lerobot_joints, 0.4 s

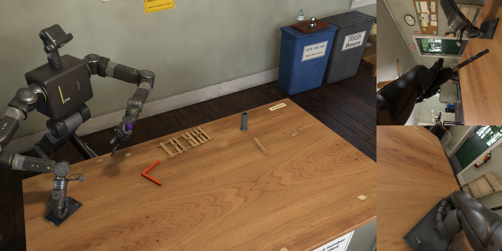R joints 59 67 -84 104 36 -84 117, 428 -444 766, 0 0 -100, 36 -93 0, 0, tips 18 39 106, 19 52 108, 6 44 70, -10 40 62, -21 39 57. L joints 78 22 -78 88 -95 19 121, 579 -115 1023, 70 -45 -55, 28 89 -36, 0, tips 64 -96 79, 21 -30 75, 5 -27 64, -11 -25 60, -29 -45 74. Torso joints 276. Base. Camera 1516 -922 2001, -47 65 -59, 83 56 -5
{"right_j1.pos": 59.4, "right_j2.pos": 67.0, "right_j3.pos": -83.9, "right_j4.pos": 104.1, "right_j5.pos": 35.5, "right_j6.pos": -84.3, "right_j7.pos": 117.1, "right_grip.pos": 0, "right_thumb_x.pos": 17.6, "right_thumb_y.pos": 39.4, "right_thumb_z.pos": 106.2, "right_index_x.pos": 19.1, "right_index_y.pos": 51.5, "right_index_z.pos": 107.8, "right_middle_x.pos": 6.5, "right_middle_y.pos": 44.2, "right_middle_z.pos": 70.3, "right_ring_x.pos": -9.9, "right_ring_y.pos": 40.0, "right_ring_z.pos": 62.4, "right_little_x.pos": -20.9, "right_little_y.pos": 38.8, "right_little_z.pos": 56.6, "left_j1.pos": 78.5, "left_j2.pos": 22.2, "left_j3.pos": -77.9, "left_j4.pos": 87.7, "left_j5.pos": -95.3, "left_j6.pos": 19.0, "left_j7.pos": 120.8, "left_grip.pos": 0, "left_thumb_x.pos": 64.5, "left_thumb_y.pos": -96.4, "left_thumb_z.pos": 78.8, "left_index_x.pos": 20.9, "left_index_y.pos": -29.8, "left_index_z.pos": 74.7, "left_middle_x.pos": 4.7, "left_middle_y.pos": -26.8, "left_middle_z.pos": 63.6, "left_ring_x.pos": -11.0, "left_ring_y.pos": -25.4, "left_ring_z.pos": 60.1, "left_little_x.pos": -28.9, "left_little_y.pos": -45.3, "left_little_z.pos": 74.3, "t1.pos": 276.1, "forward.pos": 0.0, "left.pos": 0.0, "turn_left.pos": 0.0}

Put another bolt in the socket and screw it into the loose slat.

{"right_j1.pos": 60.7, "right_j2.pos": 68.1, "right_j3.pos": -82.6, "right_j4.pos": 106.0, "right_j5.pos": 37.0, "right_j6.pos": -86.4, "right_j7.pos": 115.6, "right_grip.pos": 0, "right_thumb_x.pos": 18.6, "right_thumb_y.pos": 49.3, "right_thumb_z.pos": 100.2, "right_index_x.pos": 21.4, "right_index_y.pos": 42.4, "right_index_z.pos": 101.6, "right_middle_x.pos": 6.5, "right_middle_y.pos": 44.2, "right_middle_z.pos": 66.2, "right_ring_x.pos": -9.9, "right_ring_y.pos": 41.0, "right_ring_z.pos": 59.4, "right_little_x.pos": -21.2, "right_little_y.pos": 40.1, "right_little_z.pos": 53.4, "left_j1.pos": 78.6, "left_j2.pos": 22.3, "left_j3.pos": -77.9, "left_j4.pos": 87.8, "left_j5.pos": -95.2, "left_j6.pos": 19.3, "left_j7.pos": 121.0, "left_grip.pos": 0, "left_thumb_x.pos": 64.2, "left_thumb_y.pos": -96.0, "left_thumb_z.pos": 79.8, "left_index_x.pos": 21.3, "left_index_y.pos": -29.9, "left_index_z.pos": 71.7, "left_middle_x.pos": 5.1, "left_middle_y.pos": -28.5, "left_middle_z.pos": 62.0, "left_ring_x.pos": -10.7, "left_ring_y.pos": -26.9, "left_ring_z.pos": 57.6, "left_little_x.pos": -28.9, "left_little_y.pos": -45.1, "left_little_z.pos": 74.0, "t1.pos": 276.2, "forward.pos": -0.1, "left.pos": 0.0, "turn_left.pos": 0.0}
